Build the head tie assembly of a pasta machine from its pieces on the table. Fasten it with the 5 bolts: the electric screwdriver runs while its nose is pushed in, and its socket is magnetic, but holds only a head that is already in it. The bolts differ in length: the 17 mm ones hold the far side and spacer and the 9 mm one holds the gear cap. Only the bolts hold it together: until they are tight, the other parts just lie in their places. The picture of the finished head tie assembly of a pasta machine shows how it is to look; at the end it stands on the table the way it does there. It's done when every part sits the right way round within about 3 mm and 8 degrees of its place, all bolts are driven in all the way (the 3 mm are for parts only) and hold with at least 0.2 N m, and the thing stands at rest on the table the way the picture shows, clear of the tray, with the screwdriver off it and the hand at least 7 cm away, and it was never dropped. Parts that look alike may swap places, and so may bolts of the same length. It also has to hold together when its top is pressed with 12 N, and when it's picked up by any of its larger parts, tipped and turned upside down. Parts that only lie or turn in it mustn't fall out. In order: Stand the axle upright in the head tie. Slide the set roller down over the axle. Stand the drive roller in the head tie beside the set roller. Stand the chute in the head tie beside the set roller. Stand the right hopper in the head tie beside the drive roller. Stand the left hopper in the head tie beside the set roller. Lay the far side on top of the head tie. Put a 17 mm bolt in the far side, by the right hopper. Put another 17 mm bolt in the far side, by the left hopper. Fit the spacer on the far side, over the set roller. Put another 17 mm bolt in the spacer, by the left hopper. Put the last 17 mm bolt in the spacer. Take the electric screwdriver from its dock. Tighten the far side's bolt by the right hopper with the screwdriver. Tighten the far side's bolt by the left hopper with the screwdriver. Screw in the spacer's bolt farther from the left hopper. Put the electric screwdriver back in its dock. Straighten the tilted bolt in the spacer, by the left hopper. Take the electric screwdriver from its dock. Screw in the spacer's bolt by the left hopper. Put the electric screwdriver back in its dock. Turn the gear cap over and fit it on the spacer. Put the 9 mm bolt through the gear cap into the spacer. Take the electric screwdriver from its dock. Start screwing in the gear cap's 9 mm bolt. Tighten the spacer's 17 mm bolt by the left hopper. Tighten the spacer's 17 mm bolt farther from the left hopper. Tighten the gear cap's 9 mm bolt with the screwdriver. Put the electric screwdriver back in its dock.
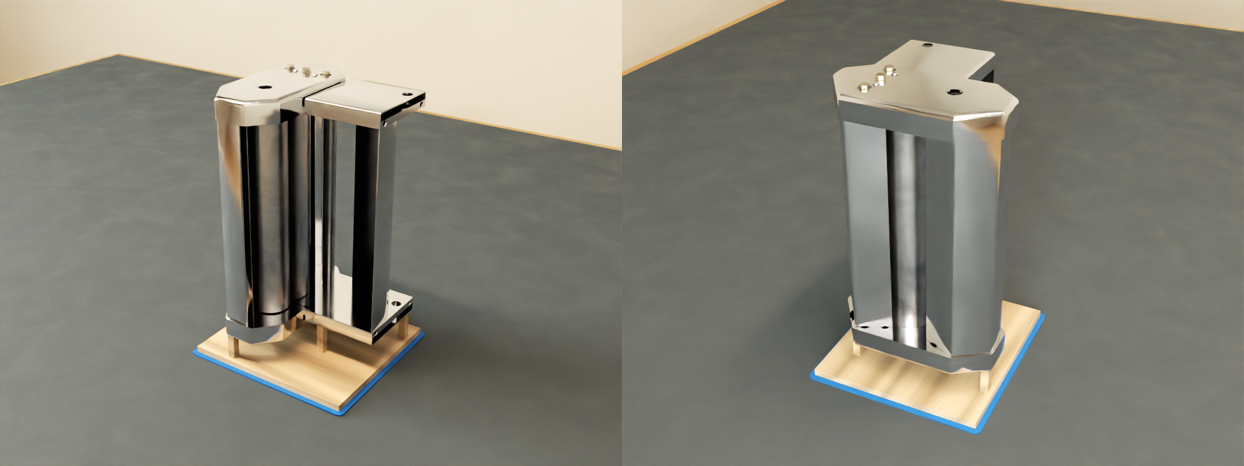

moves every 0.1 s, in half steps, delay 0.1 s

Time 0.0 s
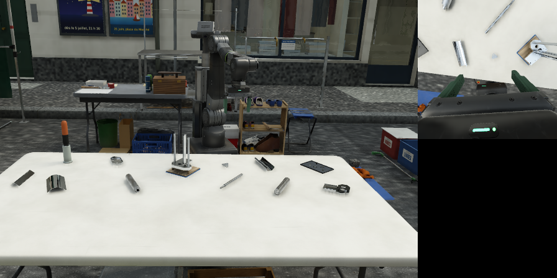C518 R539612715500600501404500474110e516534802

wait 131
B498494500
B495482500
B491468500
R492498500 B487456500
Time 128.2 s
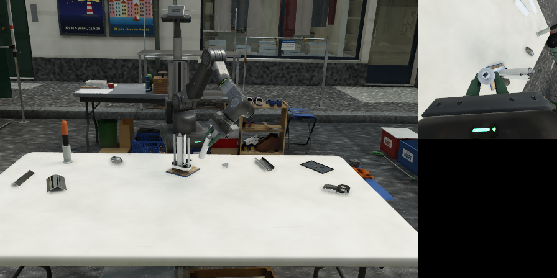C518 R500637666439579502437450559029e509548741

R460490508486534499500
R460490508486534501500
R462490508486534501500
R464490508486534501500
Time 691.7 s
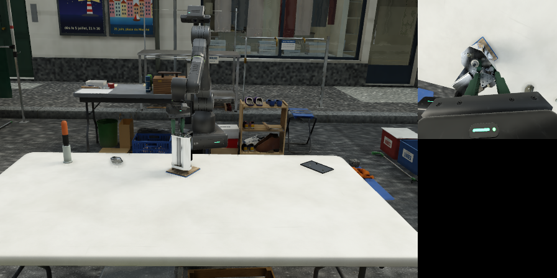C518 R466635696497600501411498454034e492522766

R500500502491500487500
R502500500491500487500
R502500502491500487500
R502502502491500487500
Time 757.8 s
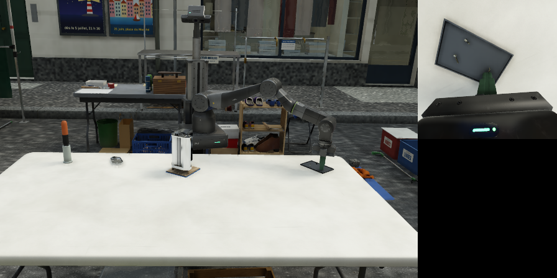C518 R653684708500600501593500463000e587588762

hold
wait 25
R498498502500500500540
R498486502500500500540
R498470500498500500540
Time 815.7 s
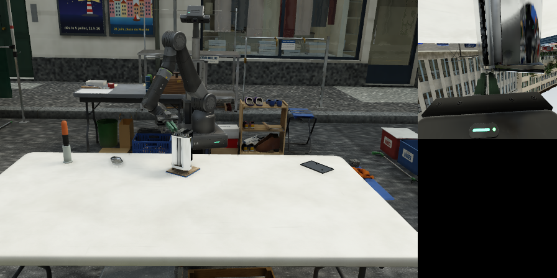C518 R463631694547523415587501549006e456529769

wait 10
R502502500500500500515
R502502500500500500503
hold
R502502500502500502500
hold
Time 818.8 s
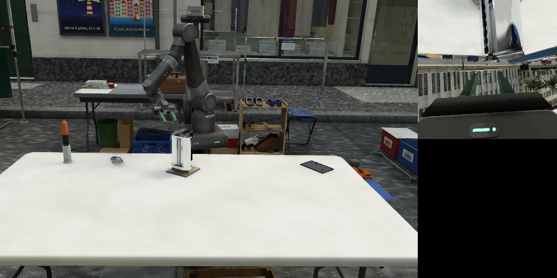C518 R456624707543543421588501548045e469518785

hold
hold
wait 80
R502500500500500500497
R504498502500496504507
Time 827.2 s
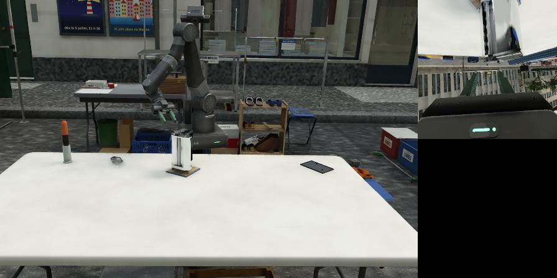C518 R456624707543544421588501548045e469518785

R508494501499490508500
R516492501497484512500
R522492503497480514500
R528492504495476516500
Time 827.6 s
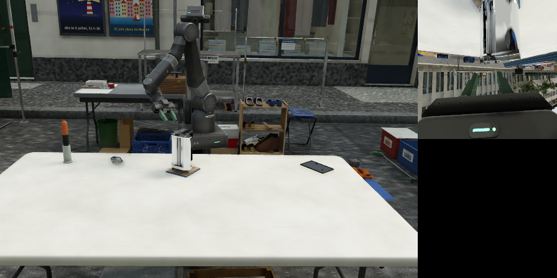C518 R458623707547546424583507556042e470518786

R534492504493472518500
R540494503493470518500
R544494503493468518500
R548496503493468518500
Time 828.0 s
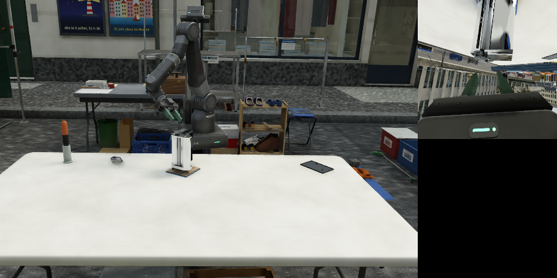C518 R465622708556549433567521571042e474517786

R550498503491468519500
R552500503491470519500
R552502503491470519500
R552504505489468517500
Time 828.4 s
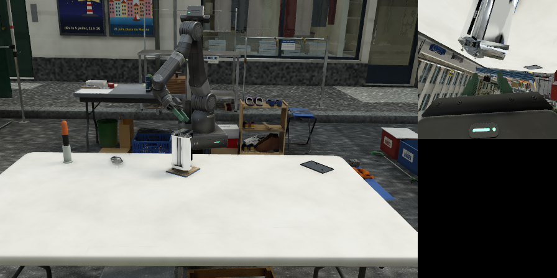C518 R476622708563554444545534583042e478516785

R554504505489468517500
R554504503489468517500
R556504503489468517500
R556506503489468515500
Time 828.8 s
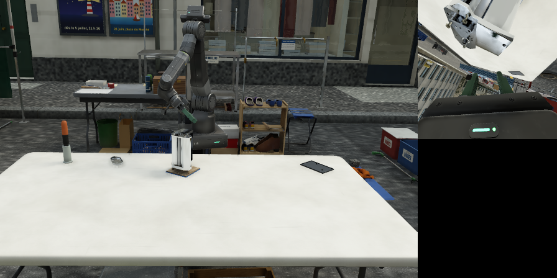C518 R488623709568558455519545587042e482516785

R556508504489468515500
R556510504489468515500
R558508504489468515500
R558508502487468515500
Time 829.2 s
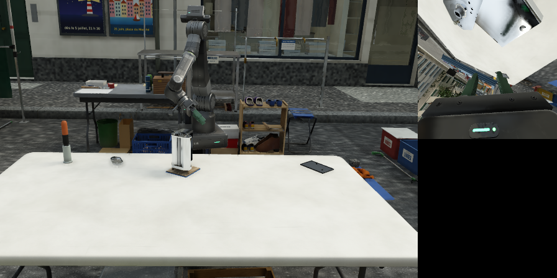C518 R500625709571563467493553584042e486516783

R558510502487468513500
R558510504489468513500
R556512504487468513500
R558512504487468511500
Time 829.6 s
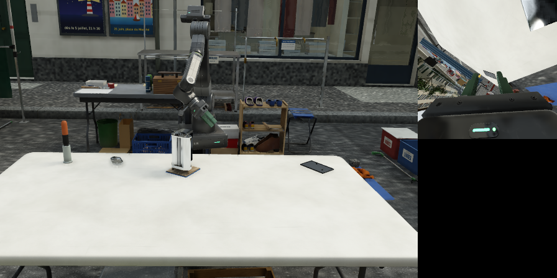C518 R514628710570568479465559572042e492516781

R558512504487466511500
R556510503487466511500
R556512503487468511500
R558514504487468509500
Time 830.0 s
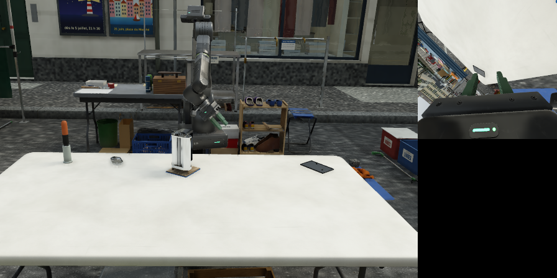C518 R525630710569572489446562557042e495517778

R558512504487466509500
R558512502487466509500
R558512502487466509500
R556514504487468509500
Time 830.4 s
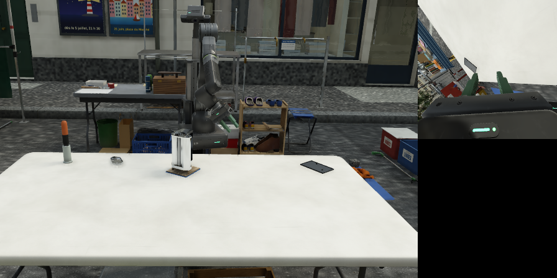C518 R538633711565576498429562535042e501518775

R556512503487468509500
R558514502486466507500
R558514502486466507500
R558514502486466507500
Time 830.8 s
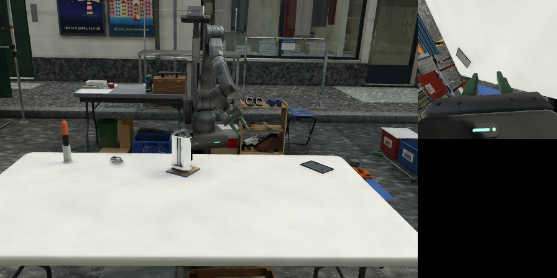C518 R550636711560580506420559509042e508520771

R556514501486466507500
R556514501488466507500
R556514503488466505500
R556516503486466505500
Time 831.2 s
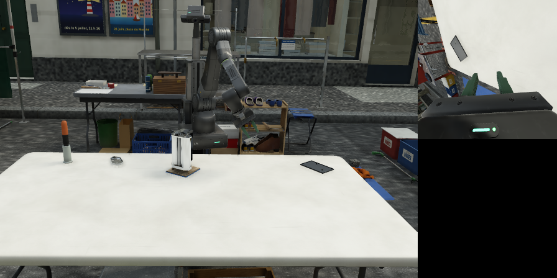C518 R563640711553584514418555483042e516523767

R554516503486466505500
R556516503488466505500
R556514501488466505500
R554516501486466505500
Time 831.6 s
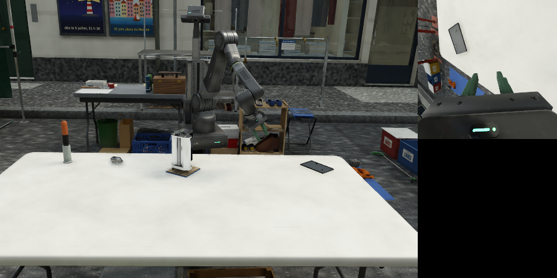C518 R575644711545587519424549457042e525527764

R554516501486466505500
R554516501488466505500
R554514501488466503500
R554514501488466503500
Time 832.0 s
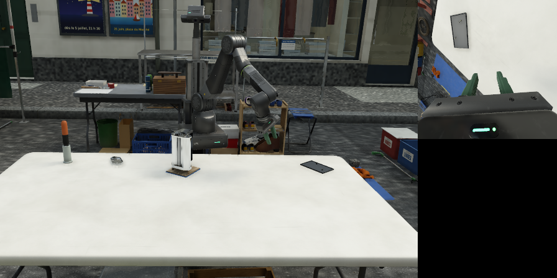C518 R588648711537591521437541434042e534531762

R554516501488464503500
R554516501488464503500
R554516501488466503500
R552516499488466505500
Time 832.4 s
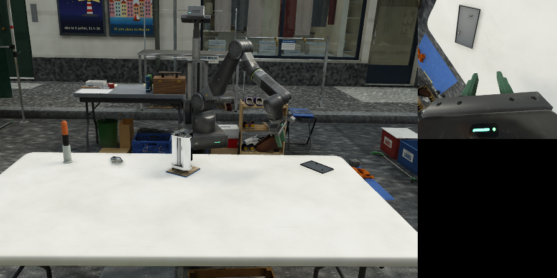C518 R601652711528594522459532415042e546539760

R552516499488466505500
R552514501490464503500
R552514501490464503500
R550516499488466503500
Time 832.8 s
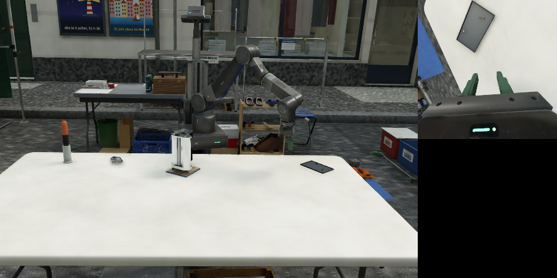C518 R612655710520596521480525405042e553544759

R550516497488466503500
R550516497490464503500
R550516499490464503500
R548518499490466503500
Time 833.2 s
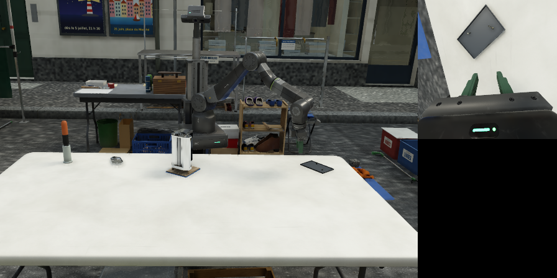C518 R623659709512598518506517402042e563552759

R548516499490466503500
R546516497490464503500
R544516497490464503500
R544516497490464503500
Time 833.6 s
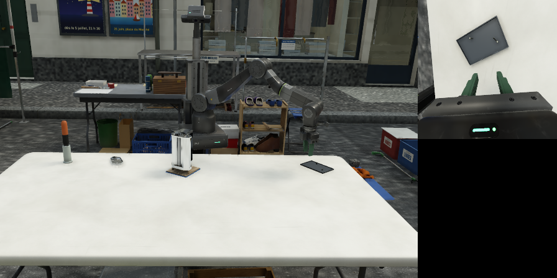C518 R635664709505599512534510407042e573563760

R542516499490464503500
R542516497490466503500
R540518498490464503500
R538518496490464503500
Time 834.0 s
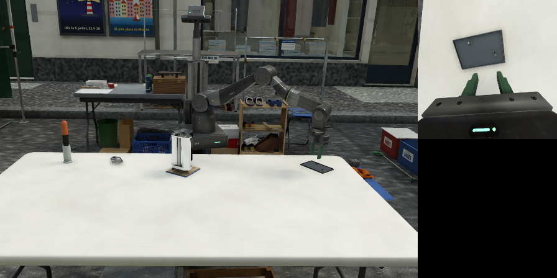C518 R644667708500600507555505417042e579571761

R534518496490464503500
R528520498490466503500
R522520499490468505500
R516516499490470503500
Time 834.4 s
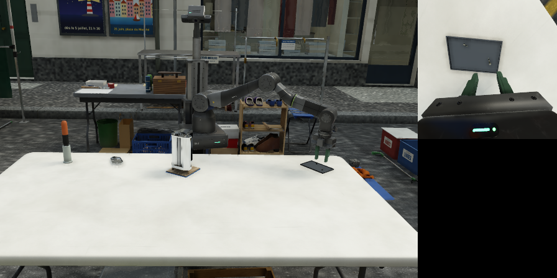C518 R651672707497600499575502434042e585580763

R512514499492476502500
R504516500494482502500
R500520500498488500500
R498512500
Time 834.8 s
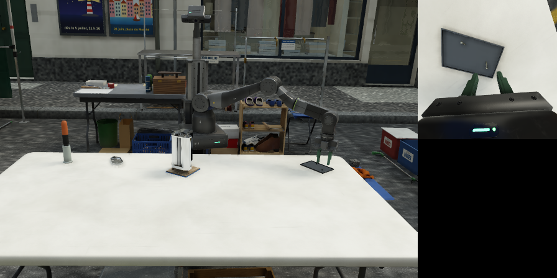C518 R653676707495600494585501448042e587585764

hold
R498498502498500500500
hold
hold
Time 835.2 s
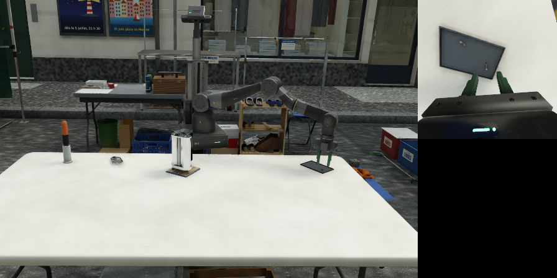C518 R653677707495600493586501449042e588586764

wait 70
R496498500500500500471
hold
R496502500
R496504500
R494504498
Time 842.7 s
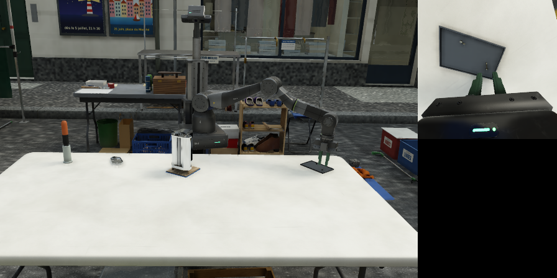C518 R653678707495600493586501449014e588586764

R496504498
R498506500
R498508502
R498508502
